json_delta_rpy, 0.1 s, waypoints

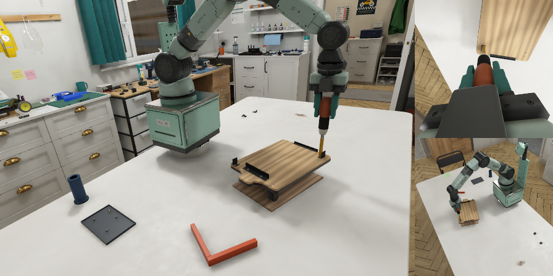R 555 30 241, 1 1 -100, -100 -4 -1, 34. Camera 717 -763 517, -57 71 -41, 80 59 -8

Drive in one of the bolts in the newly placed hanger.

{"arm": {"position": {"x": -0.6, "y": -0.4, "z": -0.6}, "rotation": {"roll": -0.2, "pitch": 0.5, "yaw": -0.8}, "grip": 0.26}}
